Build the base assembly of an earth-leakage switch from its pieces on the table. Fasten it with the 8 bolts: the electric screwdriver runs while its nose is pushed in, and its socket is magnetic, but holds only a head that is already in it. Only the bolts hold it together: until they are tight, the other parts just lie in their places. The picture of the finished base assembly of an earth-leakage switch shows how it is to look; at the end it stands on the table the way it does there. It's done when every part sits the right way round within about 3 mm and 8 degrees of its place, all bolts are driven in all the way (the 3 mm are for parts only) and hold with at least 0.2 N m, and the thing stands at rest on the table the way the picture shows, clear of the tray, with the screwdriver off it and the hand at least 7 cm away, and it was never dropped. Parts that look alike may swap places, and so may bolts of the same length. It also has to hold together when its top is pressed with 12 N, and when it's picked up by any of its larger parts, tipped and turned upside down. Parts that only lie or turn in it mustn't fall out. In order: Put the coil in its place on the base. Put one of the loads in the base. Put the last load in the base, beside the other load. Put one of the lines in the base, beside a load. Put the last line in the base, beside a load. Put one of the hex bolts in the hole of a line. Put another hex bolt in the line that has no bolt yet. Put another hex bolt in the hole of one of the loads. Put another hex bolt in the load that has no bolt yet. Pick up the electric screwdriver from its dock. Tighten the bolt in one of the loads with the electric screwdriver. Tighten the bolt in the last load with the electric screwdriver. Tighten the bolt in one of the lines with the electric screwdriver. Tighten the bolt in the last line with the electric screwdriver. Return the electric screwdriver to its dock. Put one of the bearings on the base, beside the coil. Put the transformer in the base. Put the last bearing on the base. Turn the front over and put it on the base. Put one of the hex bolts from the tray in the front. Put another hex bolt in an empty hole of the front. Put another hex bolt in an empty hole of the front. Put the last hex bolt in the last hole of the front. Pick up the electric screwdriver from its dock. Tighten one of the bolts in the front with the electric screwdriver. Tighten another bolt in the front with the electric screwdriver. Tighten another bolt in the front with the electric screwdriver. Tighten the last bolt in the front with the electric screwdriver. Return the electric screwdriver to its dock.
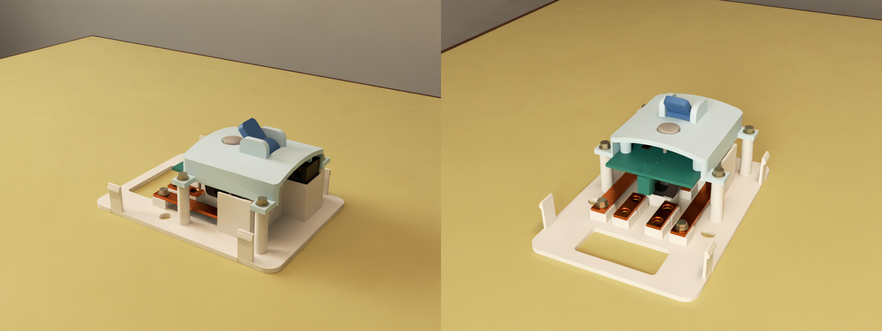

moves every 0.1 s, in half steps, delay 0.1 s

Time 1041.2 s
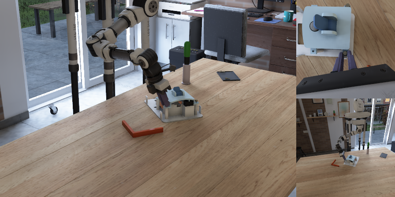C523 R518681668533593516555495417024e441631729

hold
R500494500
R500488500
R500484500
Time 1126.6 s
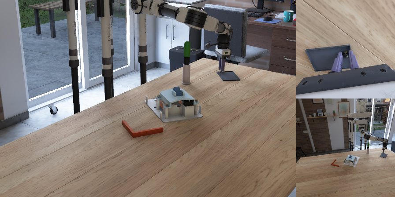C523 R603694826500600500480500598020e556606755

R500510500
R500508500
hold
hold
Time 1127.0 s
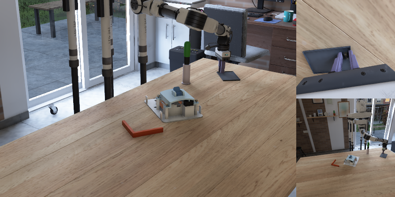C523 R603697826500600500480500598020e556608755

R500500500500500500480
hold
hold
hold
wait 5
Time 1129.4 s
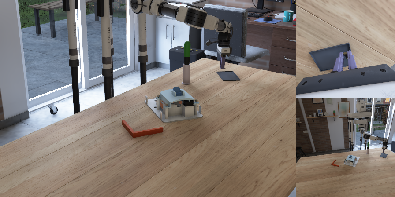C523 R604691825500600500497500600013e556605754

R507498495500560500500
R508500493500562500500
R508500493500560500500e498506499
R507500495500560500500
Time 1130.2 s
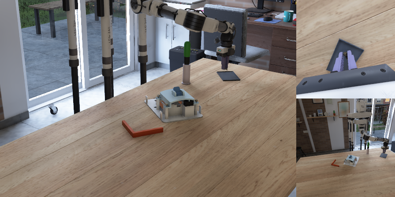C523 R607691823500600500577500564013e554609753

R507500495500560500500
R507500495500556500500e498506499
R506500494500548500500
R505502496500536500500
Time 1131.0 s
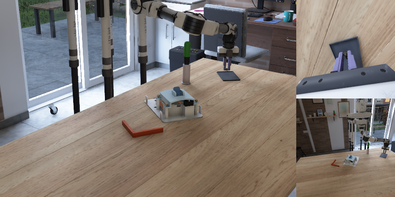C523 R610693821500600500600500503013e553614753

R499518502
R500512500
R500506500
R500504500
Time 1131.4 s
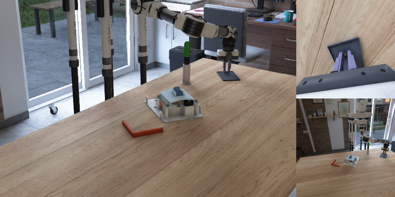C523 R610697821500600500600500503013e553616754

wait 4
R500500500500500500514
R500500500500500500507
hold
hold
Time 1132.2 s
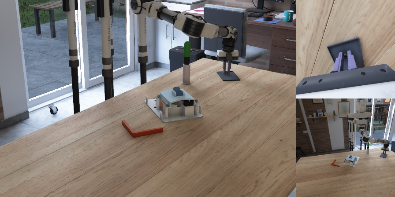C523 R610697821500600500600500503013e553616754

hold
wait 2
R500494500
R500486500
R500480500e503482499
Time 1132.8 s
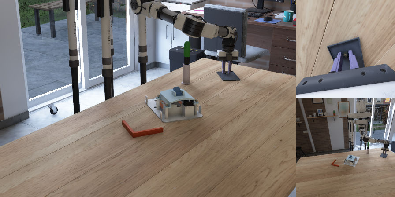C523 R610696821500600500600500503020e553615753

R500476500
R500478500
R500484500
hold
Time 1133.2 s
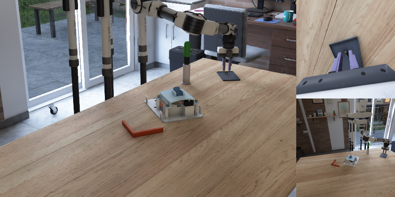C523 R610691821500600500600500503020e553612753

hold
hold
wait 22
R500496500
R500486500
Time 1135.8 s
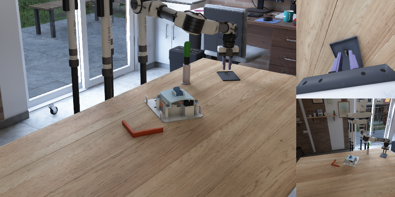C523 R610691821500600500600500503020e553612753

R500476500496500500500
R501470503491500499500
R501470505484500500500
R500480507472500500500
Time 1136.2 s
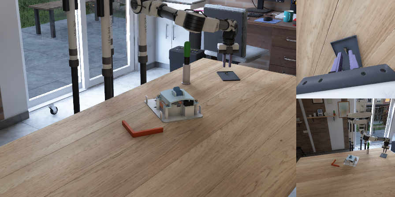C523 R610686821500600496600500503020e556608755

R499490509463500500500
R498496511462500499500
R498498511462500499500e552474569
R501498510460500498500
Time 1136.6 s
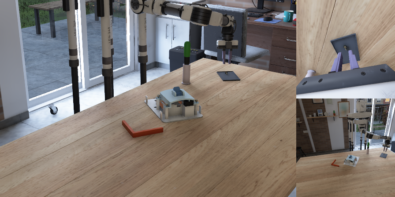C523 R610683823500596474600500503020e564604764

R500498512459500499500
R500498512459500499500
R498498511462500499500e538480586
R498500511463500500500e534476589
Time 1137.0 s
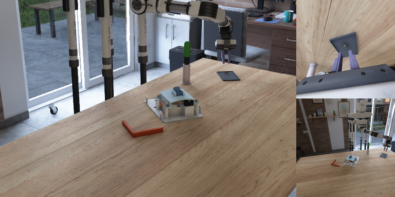C523 R610683825501582443600500503020e576599785

R500506512469500498500
R499520509476500498500
R500524504484500500500
R499524502
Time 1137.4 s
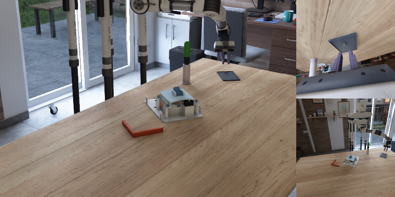C523 R610685827502569428600500503020e580600796

R500516500
R500508500
hold
hold
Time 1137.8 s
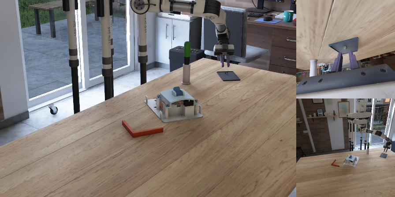C523 R609688827502567426600500503020e580603799

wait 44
R499502497
R501506491
R501512482
R502518473e498500487
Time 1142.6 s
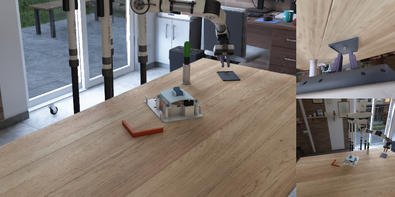C523 R610689827502567426600500503020e580603798

R501522470
R501520475
R502516480
R500514488
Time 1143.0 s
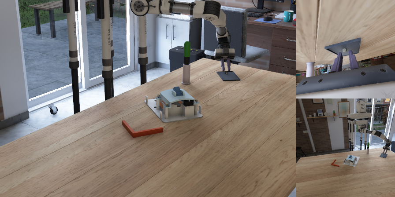C523 R610694821502567426600500503020e579604795

R500512493
R499510497
R500508500
hold
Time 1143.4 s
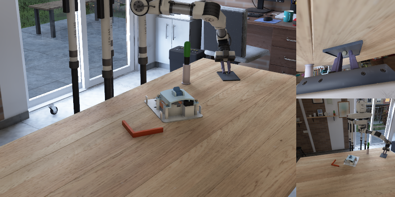C523 R610696819502567426600500503020e579606794

R500502500
R500502500500498500480
hold
R498502499500500500500
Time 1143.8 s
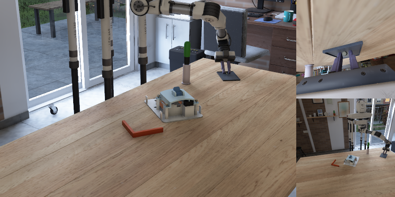C523 R610696819502567426600500503020e579606795

hold
hold
hold
hold
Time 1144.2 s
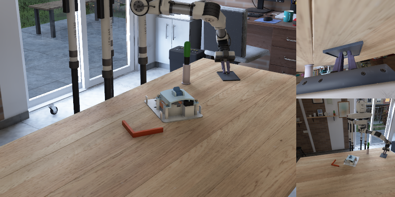C523 R610696819502567426600500503013e579606794

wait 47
R500500500
R500490500
R501478498
R502464497501502498500
R500460493500506496500
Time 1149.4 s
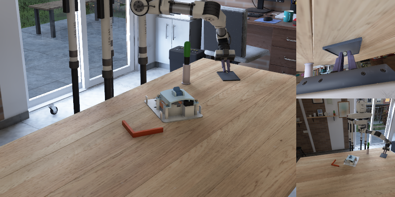C523 R610693819502567426600500503013e579604794

R496468479503514488500
R492482461505524480500
R490490446507534472500e481484445
R488492436507540467500
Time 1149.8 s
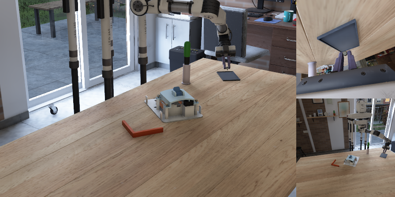C523 R608687811500569428598485486013e576599784

R486492432507544465500
R485492429508548463500
R488490429506548462500e460488433
R488490429505548464500
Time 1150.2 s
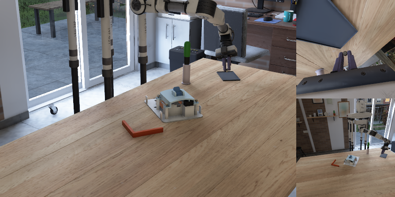C523 R606685798496573432583464457013e570598772

R485492429504550465500
R483492428503550467500e453492441
R482492430503550467500
R482492432503550467500
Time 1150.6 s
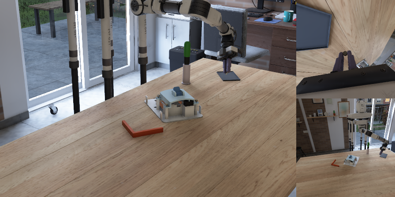C523 R602683781491577437545447428013e557595756

R481494433502552469500e447498451
R479492432499552469500
R475488435499552469500
R475488435499552469500
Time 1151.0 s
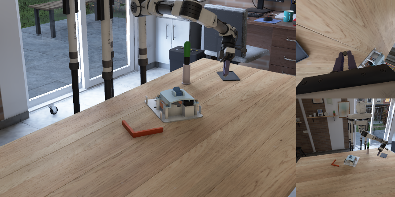C523 R598682768486580442506442419013e549595748

R471492437498554471500e446498462
R469492438497554473500
R466492439497554473500
R462494441496554475500e439502470
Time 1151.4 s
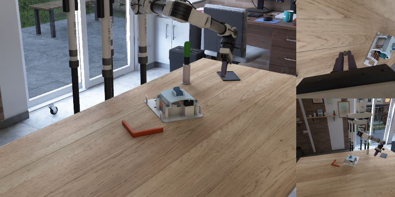C523 R592679755481583447462444426013e536595739

R461490443493554475500
R458490444493554475500
R456488445493556475500
R455490446492556477500e440500480
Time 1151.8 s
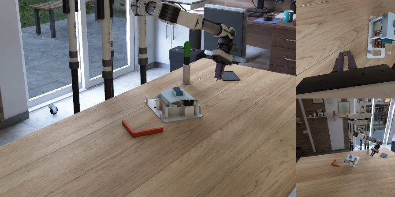C523 R582677741476585453422454457013e519596732

R452492447491556479500
R449492448491556479500
R446492449490556481500e438502487
R446488449489556482500
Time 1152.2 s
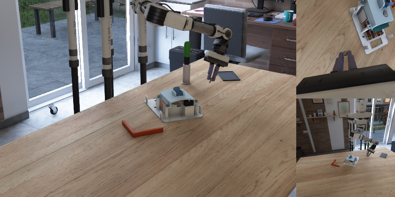C523 R571675729471586459406466496013e506596728

R445488452489556482500
R444490454487556483500e440502496
R444490454486556485500
R445490452486556485500
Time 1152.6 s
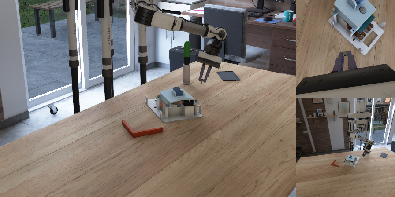C523 R561673720466587464408479534013e496597727

R446488450486556485500e449500501
R446492453486554488500
R452494459487548490500
R461504468488540493500e470506504
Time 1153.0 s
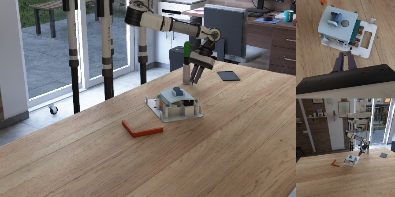C523 R549671710462587470428493569013e485597727

R473514475490530494500
R482524483493518496500
R491528492497508498500
R498520496
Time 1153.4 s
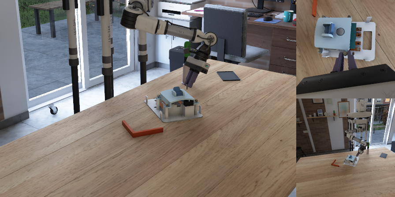C523 R543675705459587472443500582013e480601728

R500508500500500500500
hold
hold
hold
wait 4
